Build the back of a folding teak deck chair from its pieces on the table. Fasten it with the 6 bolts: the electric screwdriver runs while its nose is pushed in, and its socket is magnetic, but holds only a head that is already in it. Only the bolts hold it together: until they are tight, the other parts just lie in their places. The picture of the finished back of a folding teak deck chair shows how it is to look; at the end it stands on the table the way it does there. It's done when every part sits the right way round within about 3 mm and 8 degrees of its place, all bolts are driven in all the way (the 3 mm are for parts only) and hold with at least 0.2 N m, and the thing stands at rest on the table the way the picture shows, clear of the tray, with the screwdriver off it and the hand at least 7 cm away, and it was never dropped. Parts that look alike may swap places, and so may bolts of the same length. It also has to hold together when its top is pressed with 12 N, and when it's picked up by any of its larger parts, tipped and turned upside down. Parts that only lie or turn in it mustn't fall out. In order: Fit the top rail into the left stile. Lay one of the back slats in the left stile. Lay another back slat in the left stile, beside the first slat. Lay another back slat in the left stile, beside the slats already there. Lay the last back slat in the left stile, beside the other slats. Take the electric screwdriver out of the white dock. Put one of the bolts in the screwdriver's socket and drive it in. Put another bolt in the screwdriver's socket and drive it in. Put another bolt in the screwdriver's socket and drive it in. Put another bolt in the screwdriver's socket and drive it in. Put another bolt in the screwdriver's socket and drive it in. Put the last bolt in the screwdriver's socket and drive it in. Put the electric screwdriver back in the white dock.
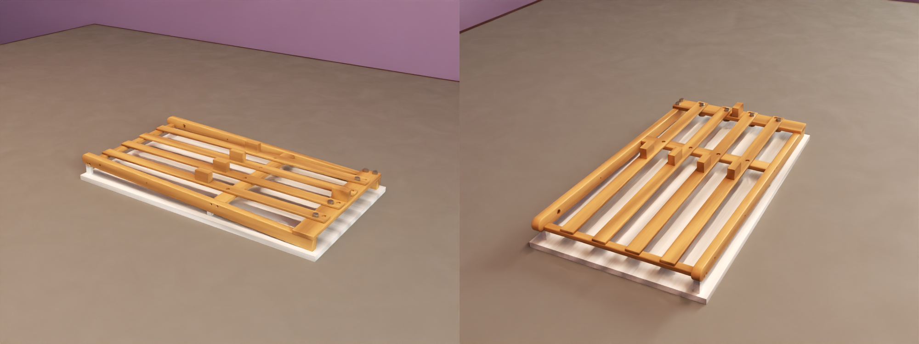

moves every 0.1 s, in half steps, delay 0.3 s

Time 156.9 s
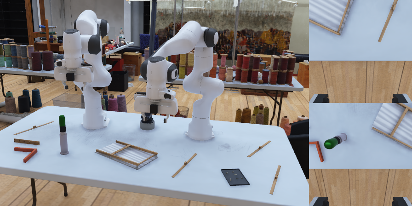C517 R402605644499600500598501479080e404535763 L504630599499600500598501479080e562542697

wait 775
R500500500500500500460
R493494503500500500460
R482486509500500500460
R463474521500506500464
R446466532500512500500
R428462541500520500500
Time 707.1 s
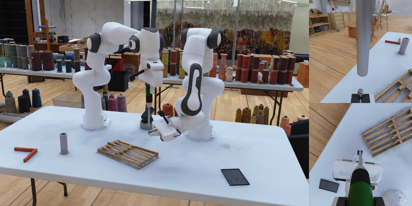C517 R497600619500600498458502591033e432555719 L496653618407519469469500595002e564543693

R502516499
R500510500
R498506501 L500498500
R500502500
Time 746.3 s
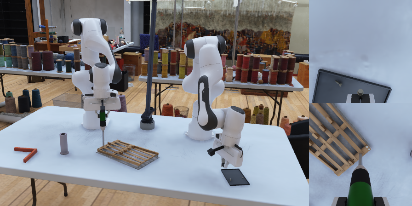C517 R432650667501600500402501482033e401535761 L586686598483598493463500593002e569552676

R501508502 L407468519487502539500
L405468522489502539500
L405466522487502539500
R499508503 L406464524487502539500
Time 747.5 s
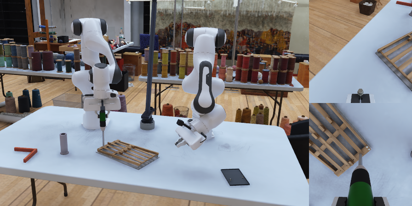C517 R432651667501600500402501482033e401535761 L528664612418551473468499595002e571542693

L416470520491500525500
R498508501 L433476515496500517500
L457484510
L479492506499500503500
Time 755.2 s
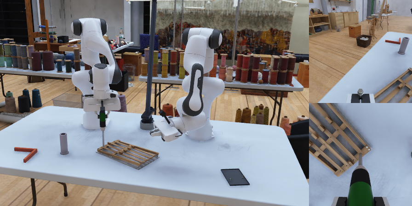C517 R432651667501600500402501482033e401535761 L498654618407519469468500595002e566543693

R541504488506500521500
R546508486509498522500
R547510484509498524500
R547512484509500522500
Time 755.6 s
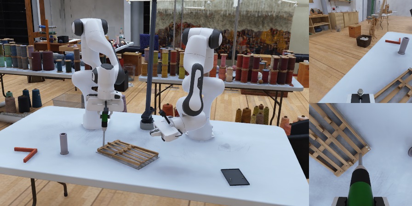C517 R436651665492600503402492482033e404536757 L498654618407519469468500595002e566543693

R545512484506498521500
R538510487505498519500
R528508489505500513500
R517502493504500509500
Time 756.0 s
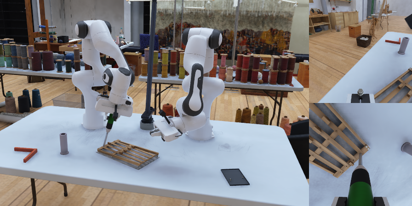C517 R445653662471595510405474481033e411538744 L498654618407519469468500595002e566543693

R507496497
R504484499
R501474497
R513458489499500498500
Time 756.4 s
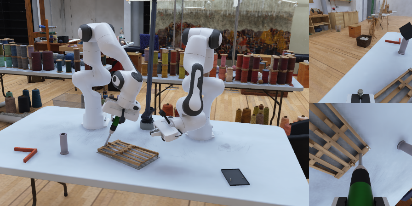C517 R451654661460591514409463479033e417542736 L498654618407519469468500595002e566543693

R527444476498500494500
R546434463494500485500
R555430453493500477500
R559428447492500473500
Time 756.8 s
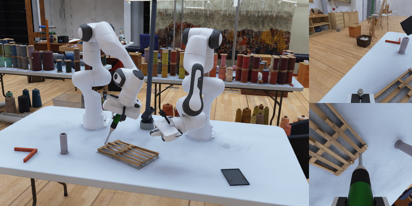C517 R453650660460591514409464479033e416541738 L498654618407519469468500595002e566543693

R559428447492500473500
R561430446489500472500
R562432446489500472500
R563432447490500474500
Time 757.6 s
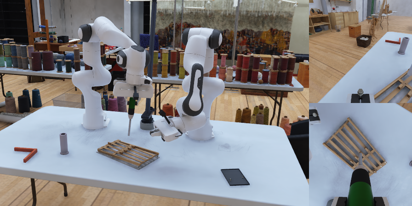C517 R476621640493600503402494481033e417542736 L498654618407519469468500595002e566543693

R559434447
R558442451
R557452454
R538478466
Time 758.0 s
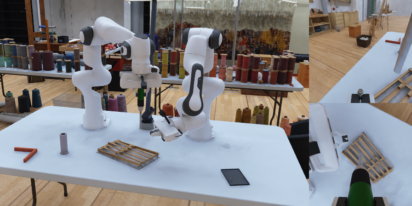C517 R487607629501600500402501481033e421546728 L498654618407519469468500595002e566543693

R521506483
R506514493
L500500500
hold
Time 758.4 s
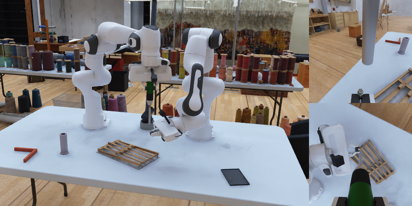C517 R498597620501600500402501481033e429556716 L498654618407519469468500595002e566543693

hold
hold
R500500500
hold
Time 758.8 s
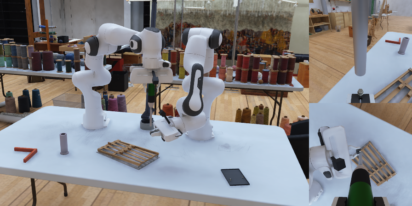C517 R499599619501600500402501481033e429557715 L498654618407519469468500595002e566543693

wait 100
R500500500
R500504500
R500512500
R501518502
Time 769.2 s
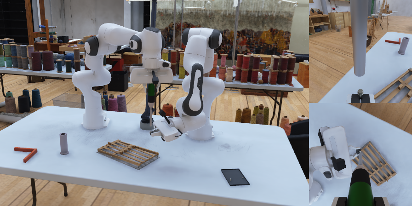C517 R499600619501600500402501481033e429557715 L498654618407519469468500595002e566543693

R501520502
R500518500
R500516500
R500512500
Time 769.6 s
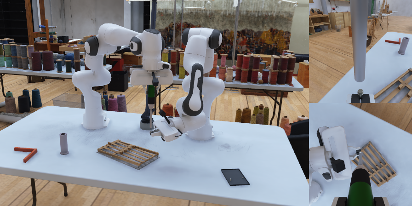C517 R499602619501600500402501481033e429557716 L498654618407519469468500595002e566543693

hold
R498502501
hold
R500502500
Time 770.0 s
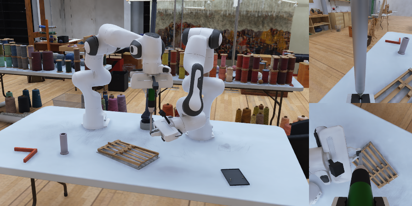C517 R499606619501600500402501481033e429556716 L498654618407519469468500595002e566543693

R500500500
hold
R500500500500506500500
R500500500500512500500
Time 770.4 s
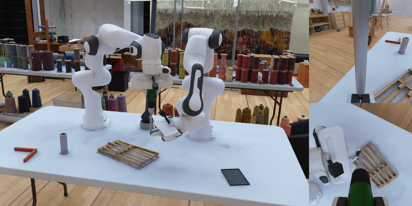C517 R499607619501600500402501481033e429556716 L498654618407519469468500595002e566543693

R500500500500520500500
R500498500500530500500 L500498500
R501496502500536500500
R501496502500536500500
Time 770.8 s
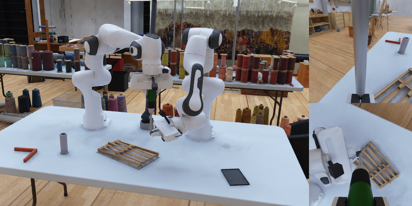C517 R499607619501600500401501486033e429556716 L498654618407519469468500595002e566543693

R501498502500536500500
R500498500500538500500
R500498500500538500500
R500498500500538500500
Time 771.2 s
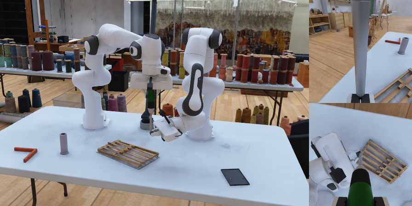C517 R499607619501600499400501510033e429556716 L498653618407519469469500595001e566543693

R500498500500538500500
R500498500500538500500
R501498502500538500500
R501498502500538500500
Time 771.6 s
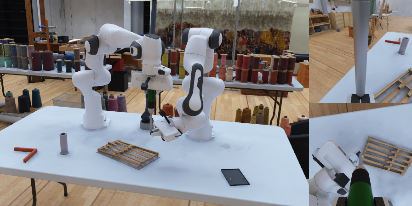C517 R499607619501600499407501537033e430556717 L498653618407519469468500595002e566543693

R501498502500538500500
R500500500502538499500
R500498500502538499500
R500498500502536499500
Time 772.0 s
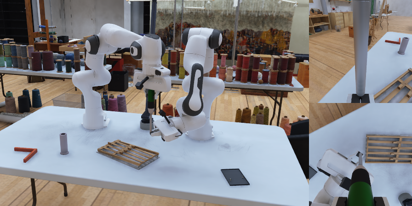C517 R500607619501600498422502562033e430556717 L498653618407519469468500595001e566543693

R501498502500536500500
R501498502500536500500e507498508
R500500500502526499500
hold
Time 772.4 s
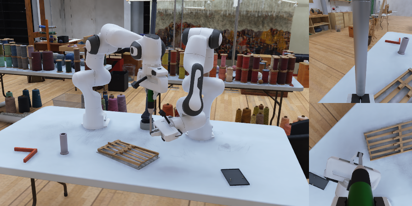C517 R500607619501600498442502581033e431556717 L498653618407519469468500595001e566543693

hold
R501500502500500500500
hold
hold
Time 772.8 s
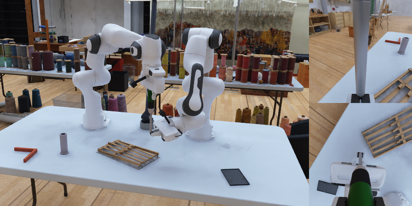C517 R500607619501600499458502591033e432556718 L498654618407519469468500595002e566543693

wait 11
L500498500500500500514
L500500500500500500510
hold
hold
hold
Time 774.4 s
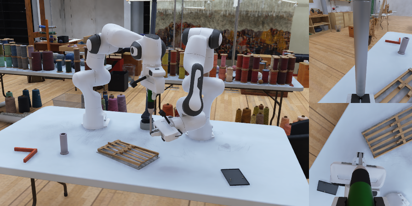C517 R500607619501600498458502591033e432556718 L498654618407519469468500595002e566543693

hold
hold
hold
hold
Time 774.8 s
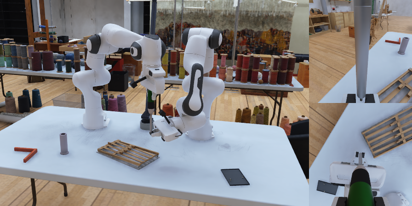C517 R500608619501600499458502591033e432556718 L498653618407519469468500595012e566543693

R500496500
R500494500
R500490500
R500486500
R500482500
R500476500
R500476500
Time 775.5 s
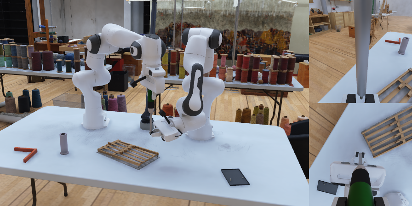C517 R500607619501600499458501591033e432556718 L498654618407519469468500595012e566543693

R500478500
R500486500
hold
hold
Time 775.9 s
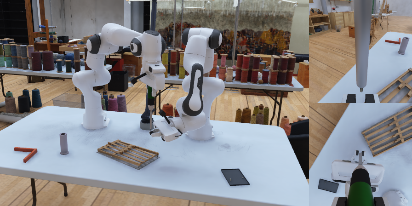C517 R500602619501600499458502591033e432556718 L498654618407519469468500595012e566543693

R500498500
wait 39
L502500499
R492504507 L511498502
R479512519 L527496504500500500510
R462522534 L553500503
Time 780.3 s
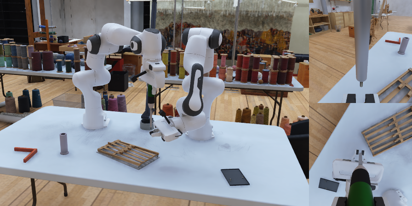C517 R500601619501600499458502591033e432556718 L498654618407519469468500595012e566543693

R445532547 L574508501500500496500
R433538559 L588516494502502484500
R427540565 L594520487503502475500
R426542570 L593524479504502466500
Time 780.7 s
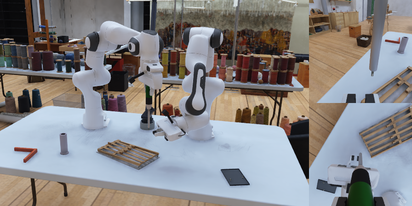C517 R496604623501600498458502591033e428552722 L504653619407519469468500595016e568542694

R428542569 L586528479505504464500
R426544568 L584526478504504462500
R425546566 L584526478504504462500
R425546566 L583524476504504460500
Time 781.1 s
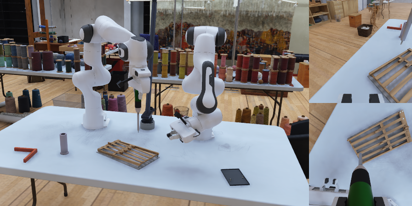C517 R481613636501600498458502591033e418542737 L523657617411534470470503595022e572541696

R425542566 L586528477506504459500
R423540567 L587528475506504461500
R426542568 L587528475506504461500
R428546569 L587528475504504462500
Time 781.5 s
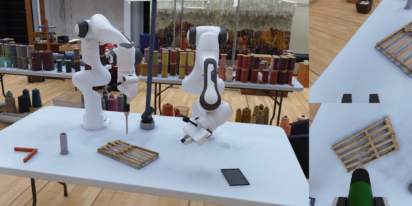C517 R466623649501600498458502591033e409537750 L540663612422557475475508596022e575540696

R431550566 L586526477504506462500
R436550557e468502540 L586526477506506461500
R447548545 L583526476506506461500
R468538528 L583526476507506463500
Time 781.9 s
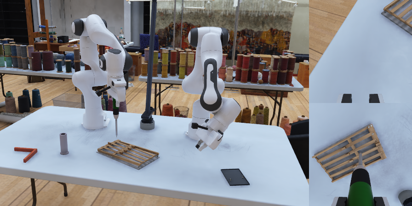C517 R450632664501600498458502591033e401535763 L558669607439577480480510598022e576542693

R485528512 L584528478509506462500
R495516504 L586528479509506462500e488520464
R498510501 L586530477509508462500
R500506500 L587528477509508462500
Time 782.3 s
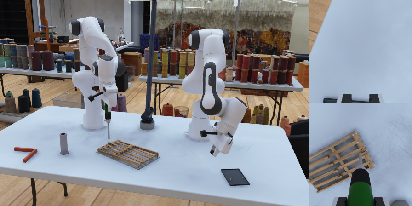C517 R439642673501600498458502591033e396536770 L576674603461591487488509599022e576544688

R500508500 L587530475507508463500
L582532474506506472500
L573536478505504481500
L550538485502502489500
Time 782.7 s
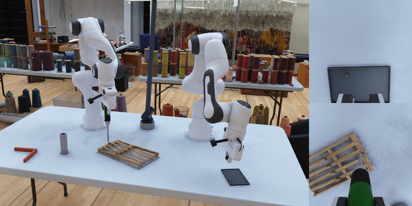C517 R439645673500600498458502591033e397536768 L595680599485599496495504600022e574549680

L523536493
L506524498
hold
hold
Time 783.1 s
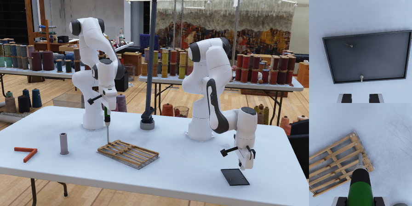C517 R439646674500600498458502591033e397536768 L610687594500600500499500600022e573556670

L498500501
hold
hold
hold
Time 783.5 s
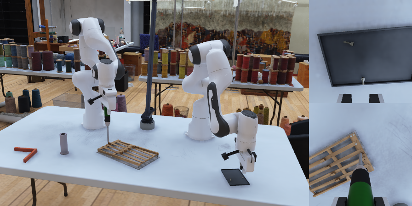C517 R439646673500600498458502591033e397536768 L610690594500600499499501600022e574558668

hold
hold
hold
hold
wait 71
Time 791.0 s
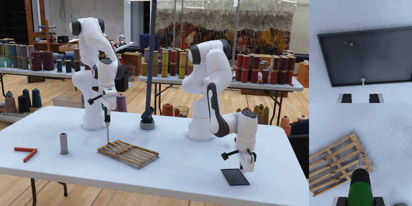C517 R439646673500600498458502591033e397536768 L610690594500600499499501600022e574558668

hold
hold
hold
hold
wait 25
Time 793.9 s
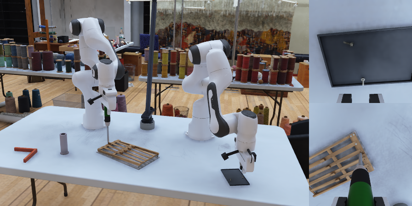C517 R439646673500600498458502591033e397536768 L610690594500600499499501600022e574558668

hold
hold
hold
hold
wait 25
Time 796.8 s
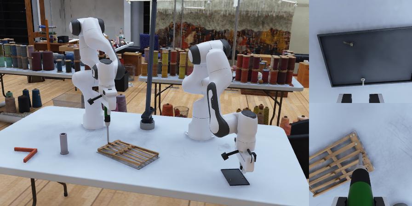C517 R439646673500600498458502591033e397536768 L610690594500600499499501600022e574558668

hold
hold
hold
hold
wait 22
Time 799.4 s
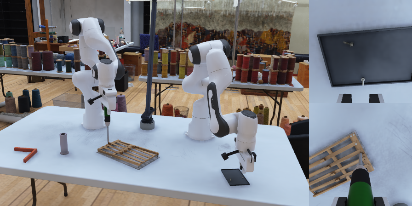C517 R439646673500600498458502591033e397536768 L610690594500600499499501600022e574558668

hold
hold
hold
hold
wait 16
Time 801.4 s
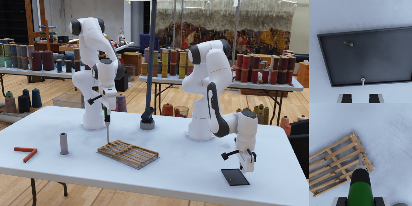C517 R439646673500600498458502591033e397536768 L610690594500600499499501600022e574558668

hold
hold
hold
hold
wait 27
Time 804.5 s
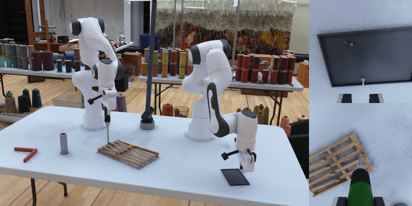C517 R439646673500600498458502591033e397536768 L610690594500600499499501600022e574558668

hold
hold
hold
hold
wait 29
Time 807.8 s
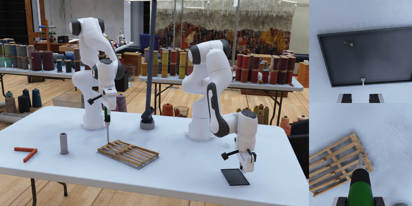C517 R439646673500600498458502591033e397536768 L610690594500600499499501600022e574558668

hold
hold
hold
hold
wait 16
